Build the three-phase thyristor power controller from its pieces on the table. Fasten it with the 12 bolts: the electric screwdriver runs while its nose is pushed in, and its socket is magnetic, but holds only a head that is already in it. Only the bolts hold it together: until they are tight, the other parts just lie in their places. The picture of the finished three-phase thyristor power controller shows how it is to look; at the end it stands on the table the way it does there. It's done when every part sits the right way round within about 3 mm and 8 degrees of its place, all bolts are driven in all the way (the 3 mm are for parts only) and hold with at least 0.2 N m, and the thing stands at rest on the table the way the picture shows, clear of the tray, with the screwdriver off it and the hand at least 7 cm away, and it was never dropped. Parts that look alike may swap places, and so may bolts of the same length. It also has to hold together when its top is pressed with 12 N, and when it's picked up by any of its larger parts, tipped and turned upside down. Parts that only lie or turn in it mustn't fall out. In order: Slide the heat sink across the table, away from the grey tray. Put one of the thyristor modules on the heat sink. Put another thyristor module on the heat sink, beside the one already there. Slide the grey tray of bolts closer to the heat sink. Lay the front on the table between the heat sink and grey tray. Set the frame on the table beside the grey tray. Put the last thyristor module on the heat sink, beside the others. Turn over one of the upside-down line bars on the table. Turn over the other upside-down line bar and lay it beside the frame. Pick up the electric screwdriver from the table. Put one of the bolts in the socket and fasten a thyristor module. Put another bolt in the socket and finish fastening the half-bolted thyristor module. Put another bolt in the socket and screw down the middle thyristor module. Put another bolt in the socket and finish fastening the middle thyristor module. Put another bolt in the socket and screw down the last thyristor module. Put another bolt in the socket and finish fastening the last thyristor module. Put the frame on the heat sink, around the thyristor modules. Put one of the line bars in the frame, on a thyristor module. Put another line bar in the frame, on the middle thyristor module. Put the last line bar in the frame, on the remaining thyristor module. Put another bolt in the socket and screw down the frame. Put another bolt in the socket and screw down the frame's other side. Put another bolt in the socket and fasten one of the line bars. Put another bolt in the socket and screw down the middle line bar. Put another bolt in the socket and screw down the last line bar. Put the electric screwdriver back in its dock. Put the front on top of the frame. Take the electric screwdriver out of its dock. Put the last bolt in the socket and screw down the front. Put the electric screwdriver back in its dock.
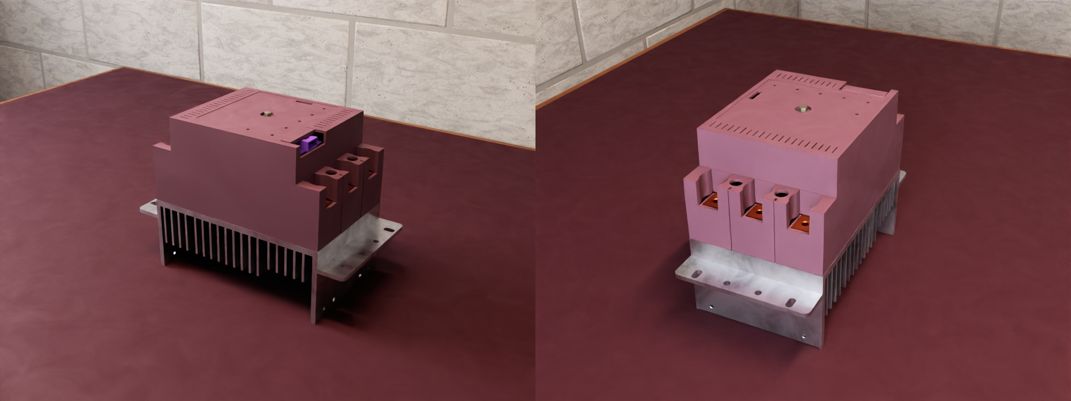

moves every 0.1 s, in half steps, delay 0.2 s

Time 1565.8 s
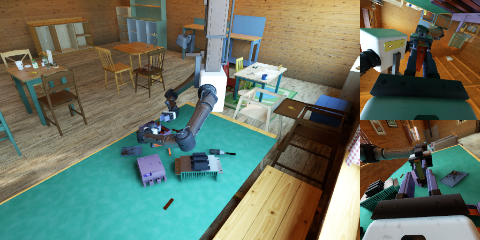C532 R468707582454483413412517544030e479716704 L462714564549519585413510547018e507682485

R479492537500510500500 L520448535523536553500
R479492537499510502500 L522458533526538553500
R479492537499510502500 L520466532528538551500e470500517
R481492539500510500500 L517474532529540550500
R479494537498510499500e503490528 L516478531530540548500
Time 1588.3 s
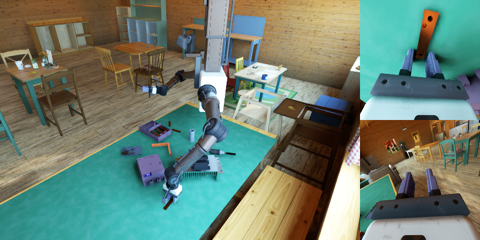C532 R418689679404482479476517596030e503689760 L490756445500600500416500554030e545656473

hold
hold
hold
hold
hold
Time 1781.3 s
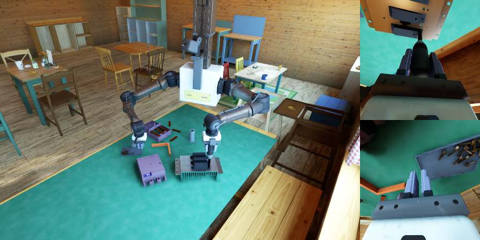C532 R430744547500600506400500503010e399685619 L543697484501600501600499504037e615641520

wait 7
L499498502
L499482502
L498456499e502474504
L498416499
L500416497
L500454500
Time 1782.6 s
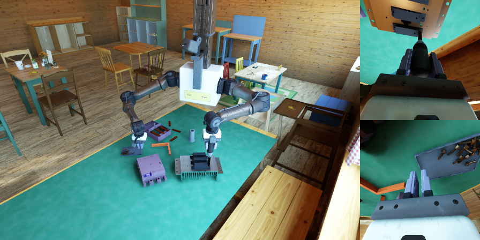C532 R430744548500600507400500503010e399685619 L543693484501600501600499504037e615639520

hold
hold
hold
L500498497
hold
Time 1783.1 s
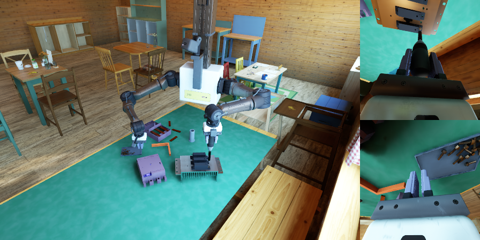C532 R430744548500600507400500503010e399685619 L543683484500600501600500504037e615634521

hold
hold
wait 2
R488500498499512502500
R468498494499540502500
R451498493500562500500
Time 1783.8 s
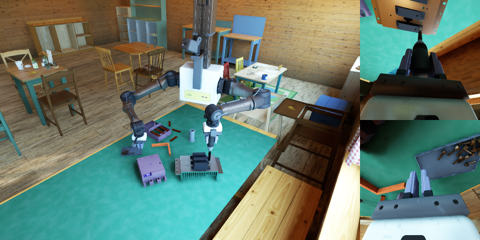C532 R430744547500600506400500503010e399685619 L543683484500600501600500504037e615635521

R443498494500570500500
R454500496500558500500
R478500498500530500500
R496500499500508500500
hold
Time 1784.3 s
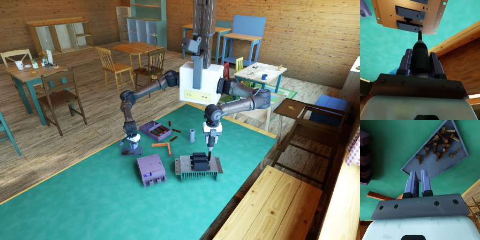C532 R418744546503600506414499551010e398685622 L542683484500600501600500504037e615635521

hold
hold
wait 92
R500502500
R500514500
R500526500
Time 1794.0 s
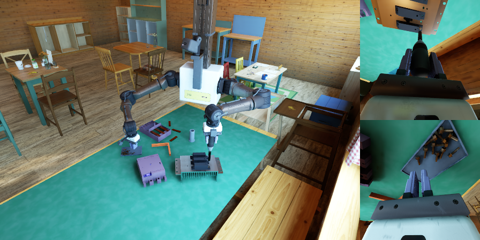C532 R418744546503600506414499551010e398685622 L543683484500600501600500504037e615635521

R502536501e503508497
R502540501
R500534500
R500522500
R500518500
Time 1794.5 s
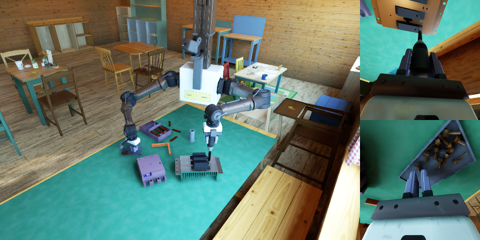C532 R418752546503600506414499551010e399687621 L543683484500600501600500504037e615635521

R500516500
hold
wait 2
R501502498500502500490
hold
hold
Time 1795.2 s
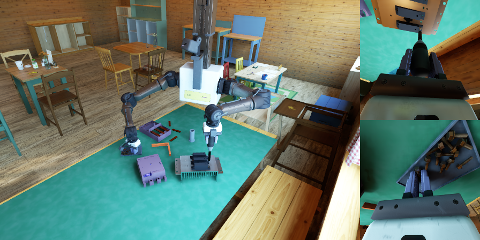C532 R418755546503600506414499551010e400689621 L542683484500600501600500504037e615635521

hold
R497502500500500500500
hold
R499494502
R500478500
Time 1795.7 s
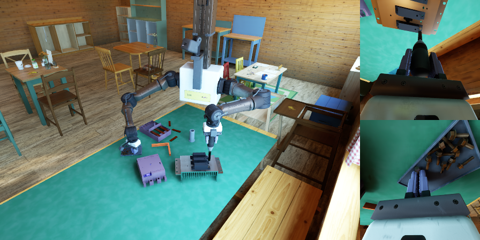C532 R419755546503600505414500552004e400689621 L543683484500600501600500504037e615635521

R500454497
R498432499
R498438499
R498466499
R500492500
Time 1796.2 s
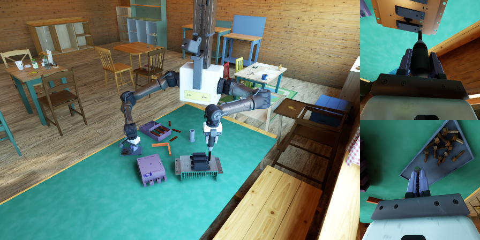C532 R418747546503600505414499552004e398686622 L543683484500600501600500504037e615635521

hold
hold
hold
hold
hold
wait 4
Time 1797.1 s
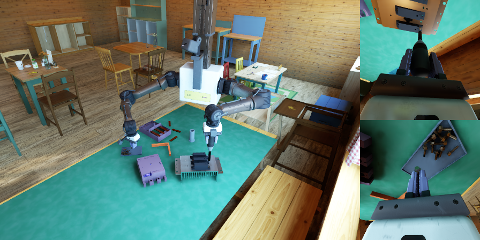C532 R418743546503600505414500552004e398684622 L543683484500600501600500504037e615635521

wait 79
R500500500497496500500 L489500504503498503500
R500500500494488501500 L468504510505496507500e483500496
R497500500489480501500 L442508520507494514500
R493500502483474502500 L422510529510492519500
R493500502479470503500 L408516536513490521500e458518488
R492500504479468503500 L404520540512490523500
R495498503481468505500 L404520540512490523500
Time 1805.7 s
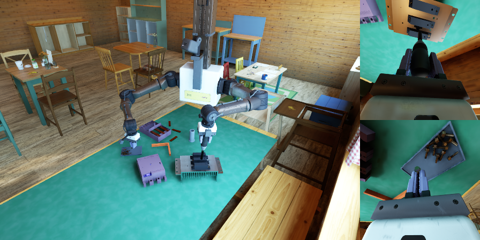C532 R418743546502600500409502542004e397684626 L534684487493600505600506507037e610637519

R495498503481468507500 L408520538515490523500e456526490
R495500503481470507500 L408520538515490523500
R493500502481470507500 L407524540515488523500
R493498502480468509500 L407528543516490521500e453536494
R495498503480468512500 L408526546516490521500
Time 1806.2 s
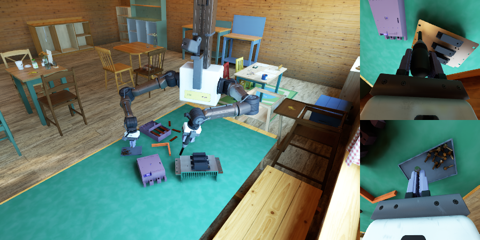C532 R416743547500598480401502512004e394682634 L507690498471594516595526519037e598643517

R495498503480470512500 L408524546515490523500
R495500503481472513500 L412526544516490521500e452542502
R493498505481470513500 L413526545518490522500
R495498503482470516500 L412526547518490522500e449544505
R495496503482472516500e494482523 L412524549518492522500
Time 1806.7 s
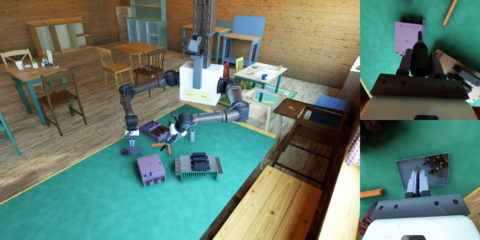C532 R415742548498593464401493487004e393680641 L485697508453585525587538531037e585654516

R495498503482472516500e491462514 L417526550519492521500
R493494502480472517500e491448508 L417524550519492521500
R495500503482474519500e492464506 L418538552519492521500
R496496505482474522500e495470509 L426534548517492520500
R496498505482474522500 L441536540513496513500
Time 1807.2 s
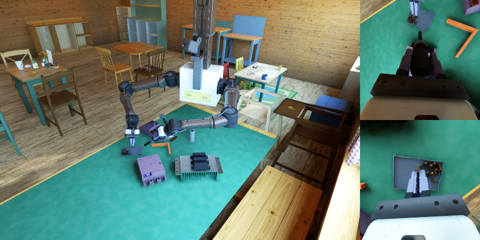C532 R413742549497586448410475464004e390675646 L463704521436569534576547545037e571665519

R495496503483478520500 L456530528505498507500
R496498502487484515500 L468526517
R497498500492488509500 L480514509
R498498499496494505500
hold
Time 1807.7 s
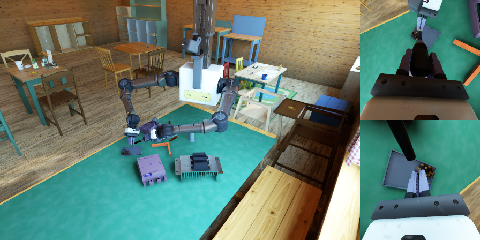C532 R412741550494575434428451451004e390671650 L446713532428558538568550554037e560676524

hold
hold
hold
hold
hold
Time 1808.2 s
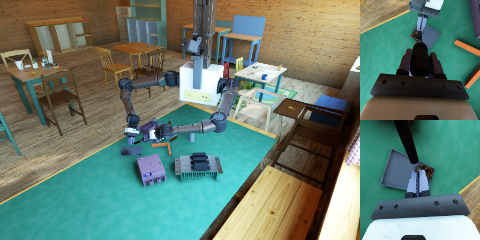C532 R412741550495574433430449450004e390670650 L445714532428558537568550553037e559677525

L500498500502500501500
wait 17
R500500500500500500504
R503498497
R507496495e499494492
R511494493
R509492495
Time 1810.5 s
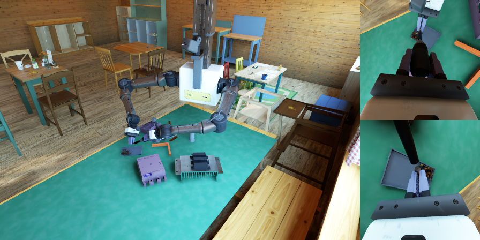C532 R412741550495574433430449450004e390670650 L445714533428558538568550554037e559677525

Re498494493
hold
hold
hold
hold
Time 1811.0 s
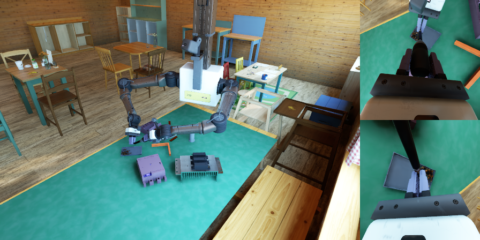C532 R413740549495574433430449450004e389669648 L445715533428558538568550554037e559678524

hold
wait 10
R501498498
R503496497
R505494497e499492492
R505494497
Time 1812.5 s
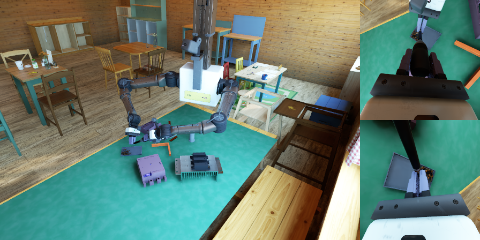C532 R413740549495574433430449450004e389669648 L445714533428558538568550554037e559677524

R508492494
R511492493
R511492493
R511490493
hold
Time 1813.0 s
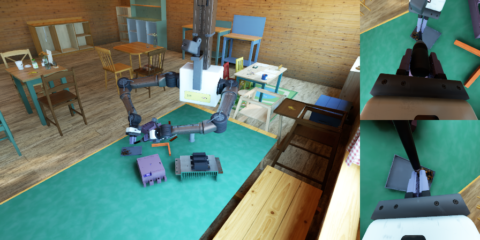C532 R415739548494574433430449450004e389668647 L445714532428558538568550554037e559677524

hold
hold
R505494497 L495506503
R503498497
hold
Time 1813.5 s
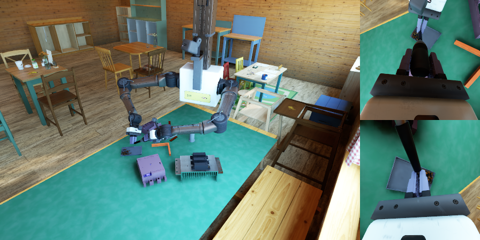C532 R416738548494574433430449450005e389667646 L445714532427557538568550554037e560678524

hold
R504496498
R503496500
R500498500
R500500500
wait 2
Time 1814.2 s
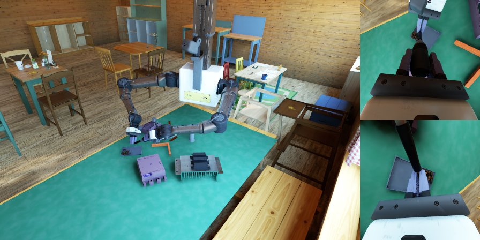C532 R415738548494574433430449450004e389668646 L445714532427558538568550554037e559678524

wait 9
R503496497
R505492497
R508492496
R508492496
hold
R504494495
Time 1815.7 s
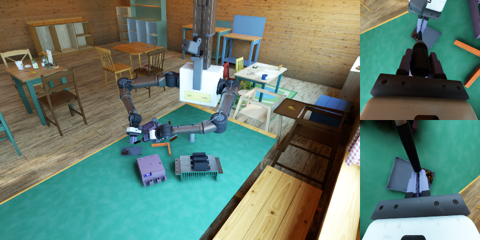C532 R416738548494574433430449450004e389668646 L445714532428558538568550554037e559678524

hold
R504496495498498499504
hold
R504496498498500499504
R503498500
R500500500
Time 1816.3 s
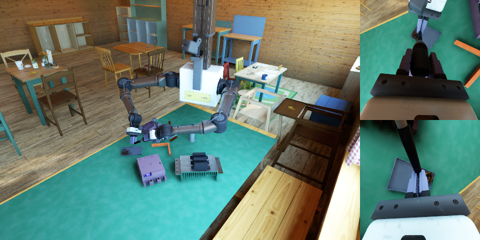C532 R416738547494574433430449450004e389668646 L445714532427558538568550554037e559678524

R497500500
R498498499
hold
hold
hold
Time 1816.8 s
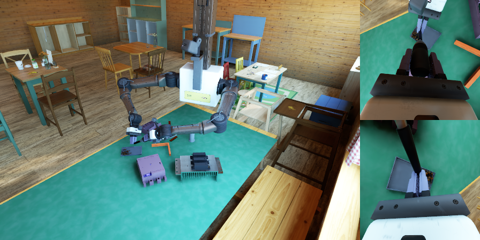C532 R416738548494574433430449450004e389668646 L445714532428558538568550554037e559678524

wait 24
R501500498500500500514
R501500498500500500508 L497500503
L496500505
R489506504 L500498503
R478514511498500499500 L504492498500500503500
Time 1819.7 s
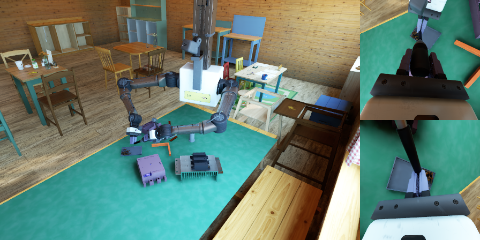C532 R416738548494574433430449450004e389668646 L445714532428558537568550554037e559678524

R471502513500512490500 L511488493
R477474509504528477500 L514486493
R485450503504540464500 L514486493
R490438500506548458503e497472513 L516488490498500499500
R493440499506554455500 L523486485495502496500
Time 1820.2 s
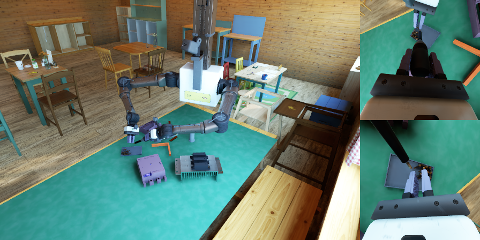C532 R411736550494575434419458460012e389667649 L447712532427558538568550554037e561677523

R493448499507556457500 L532484480492504494500
R494458501506554458495 L537482474489504491500
R494460501505556460500 L537482474491504490500e523460488
R492464501506556461500 L536482473491504490500
R491466498506558461506 L536482473491504490500
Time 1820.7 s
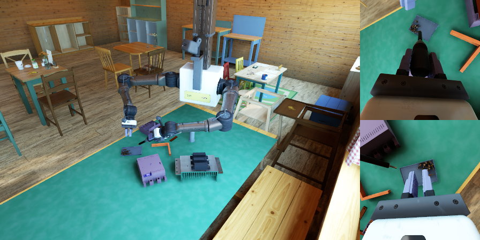C532 R409723550494580441400492499015e389662652 L454709528431563536571550549037e567672521

R493472496506558461500 L536484473489504488500
R491474498505558463500 L537482474489504488500
R490478500507558464500 L537482474491504490500
R492480501505560465500 L537482474491504490500
R493480499505560465500 L537482474491506490500
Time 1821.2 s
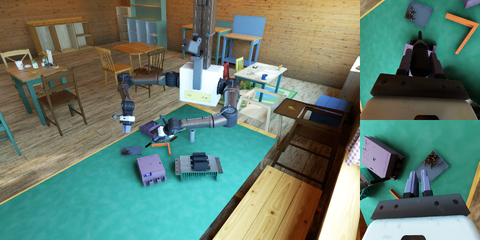C532 R408715550495585448417525550010e388660651 L463705521440573531578546542037e572663518

R493484499507562467500 L536482475491506490500e517470496
R491486498506562468500 L537484474491504490500
R493488499506562468500 L537484474491504490500
R493490502506562471500 L539484475491506490500
R493492502506564471500e499492489 L539484475491506490500
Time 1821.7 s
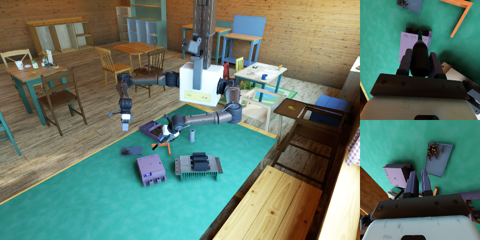C532 R405710550495589456466540585010e389659649 L473701514449582527584541534037e577656517

R492496501505564473500 L539484472491506490500e516472500
R490496500506564474500e500496490 L537484474492504488500
R492500501506564474500 L537478474492504488500
R492500501505566475500 L537478474492506488500
R492508501506566477500 L537484474492506488500
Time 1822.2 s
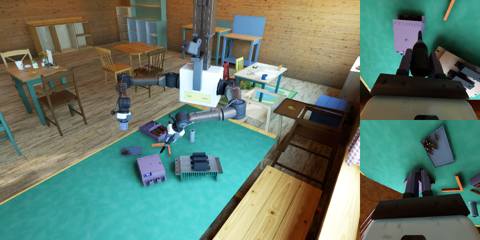C532 R403708550495593464535536587010e389659647 L484696507460589521590534526037e582649517

R492506501506566477500 L536482475491506490500
R492510501507566479500 L537482474491506490500
R492514501505566481500 L537482471492506488500
R492516501505566481500e500500487 L537480471492506488500
R492518501505568481500 L537482474492506488500
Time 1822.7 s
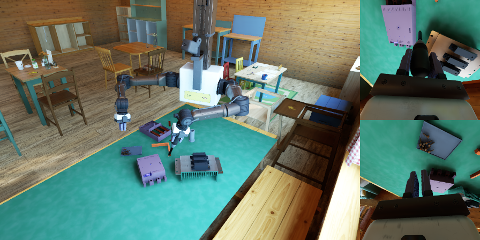C532 R401710550495596472584520551010e389659644 L494692500471594516595526519037e585644517

R493520499506568484500 L537482474492506488500
R493524499507568485500 L539480472492506488500e509476502
R493528499506568487500 L537482471493506486500
R494528501505568488500 L536480473493506489500
R494532501505568488500 L537484474493506489500
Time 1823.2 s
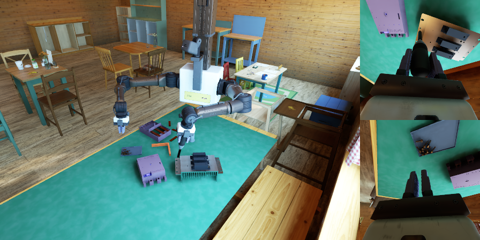C532 R398715550495598480600504493010e389660640 L504688493483598510598516512037e588640518

R492532501505570488500 L542482475493506486500
R492536501506570489500 L540480474493506486500
R490536500506568492500 L536480473492506488500e506478505
R493542499505568494500e505510481 L530488476493504489500
R494548498505570494500 L524496484496504492500
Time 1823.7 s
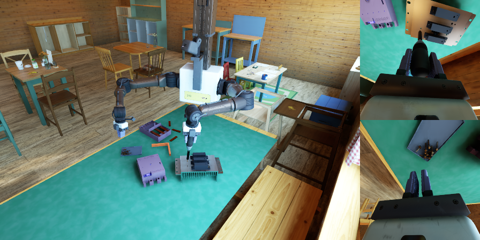C532 R396724551495599489576497435010e390664636 L514684486494600504600505506037e591636518

R494558498505570497500 L515510492498502496500
R494566501505570497500 L507520498
R496558502504558498500 L502516501498500499500
R495548503503546500500 L500512500
R496528499503528500500 L498506499
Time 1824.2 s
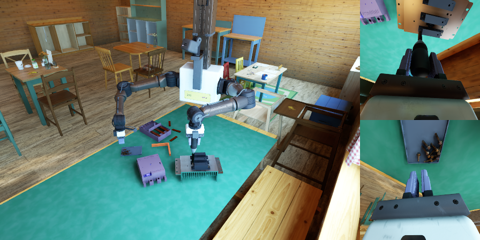C532 R395739551494600497523499403010e392669631 L519686483500600501600500503037e592634518

hold
hold
hold
hold
R500500500 L500498500
hold
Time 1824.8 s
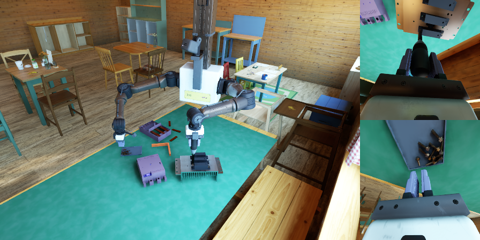C532 R394744551494600500507500400010e393672628 L519687483500600501600500503037e592635518

hold
hold
hold
hold
hold
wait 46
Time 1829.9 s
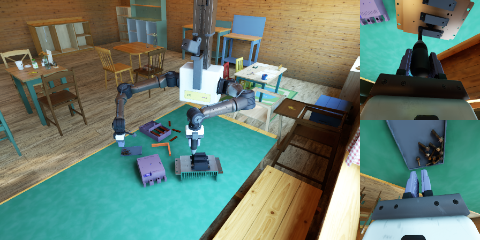C532 R394744551494600500507500400010e393672629 L519687483500600501600500503037e592635518

hold
hold
hold
hold
hold
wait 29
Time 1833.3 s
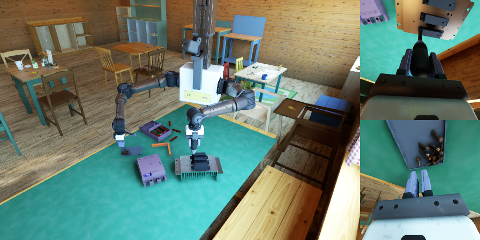C532 R394744551494600500507500400010e393672629 L519687483500600501600500503037e592635518

hold
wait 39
R498508499499500504500 L498502499
R498518499498500512500 L498508499
R498530499497502519500e503504490 L500514500501500498500
R497538497498502522500 L500516500
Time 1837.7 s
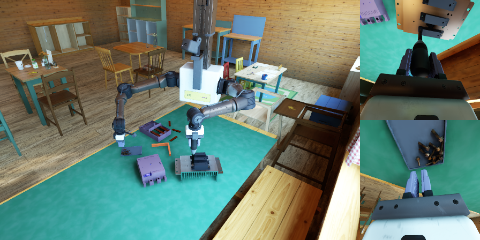C532 R394744551494600500507500400010e393672628 L519687483500600501600500503037e592635518

R497536497497500519500 L500512500
R497526500500500510500
R499518502
R499516502
R500512500
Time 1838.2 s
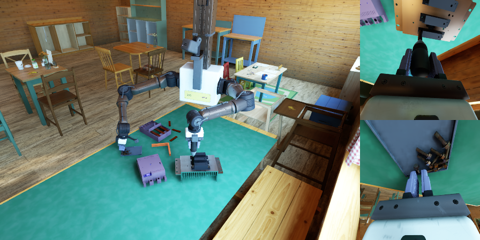C532 R393753551479598498506499400010e394675626 L519691483501600501600499503037e592637518

hold
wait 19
L501498498
hold
L504500498497500500500
L503502500
